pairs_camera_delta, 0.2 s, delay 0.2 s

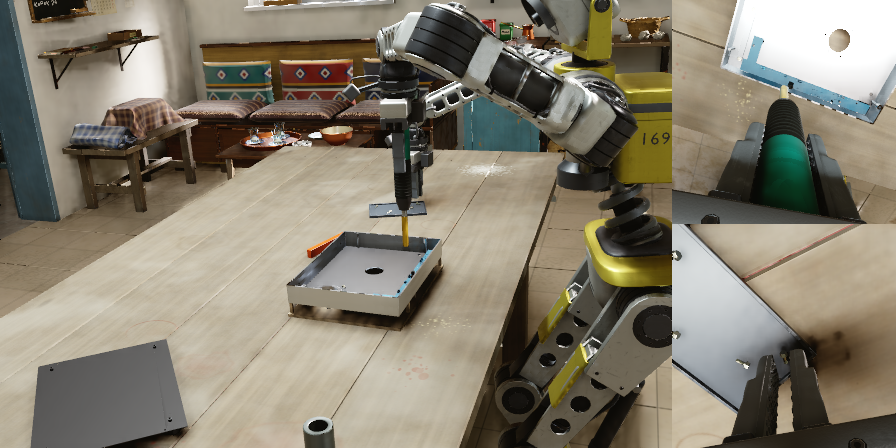R 213 -83 1949, 7 94 35, 55 -33 77, 11. L 119 -111 1330, 7 94 34, 26 -35 90, 31. Base. Camera 647, -7 -94 -34

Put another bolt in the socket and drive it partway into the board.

R: position x=+1 y=+12 z=+4 | L: position x=+0 y=-1 z=+0 grip=-31 | base forward=+0 left=+0 turn_left=+0.0
